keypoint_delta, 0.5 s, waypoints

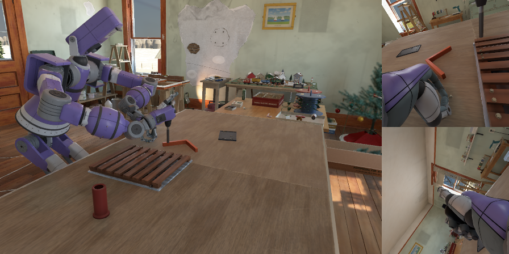R -84 227 1136, 17 -33 93, 97 -12 -22, 0, tips 67 95 79, 21 34 77, 5 29 63, -11 28 59. L -200 465 1233, 3 96 -28, -100 1 -7, 0, tips 17 -40 106, 19 -51 108, 7 -45 63, -10 -43 56. Base. Camera 1237, 1 29 96, 100 -2 0

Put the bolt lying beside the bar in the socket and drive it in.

R500499500500502501500502501t497501500i500500496m500502498r499502500 L517502551517502505521502523t501495497i501504496m500500500r500500500 B500500500
